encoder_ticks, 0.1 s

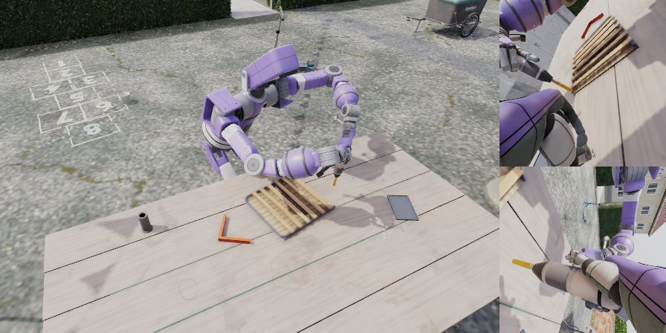R joints 103 16 -41 67 102 -81 -118, 627 45 222, 51 61 -60, -77 64 0, 0, tips 71 93 79, 21 35 82, 5 37 72, -12 43 47. L joints 136 71 -111 113 -77 40 132, 514 221 96, 30 7 -95, -23 97 -1, 0, tips 18 -40 106, 19 -53 107, 7 -44 68, -10 -42 60. Torso joints 319. Base. Camera 1062 -961 1063, -55 53 -64, 70 72 -1
3218,2225,1579,2808,3204,1128,705,0,71,93,79,21,35,82,5,37,72,-12,43,47,3590,2851,780,3330,1173,2502,3545,0,18,-40,106,19,-53,107,7,-44,68,-10,-42,60,319,0,0,2048

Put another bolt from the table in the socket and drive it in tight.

3193,2213,1572,2793,3188,1142,675,0,65,95,81,21,34,76,5,38,65,-13,45,46,3552,2866,802,3368,1198,2462,3362,0,18,-42,104,19,-52,107,7,-44,67,-10,-42,60,320,0,0,2048
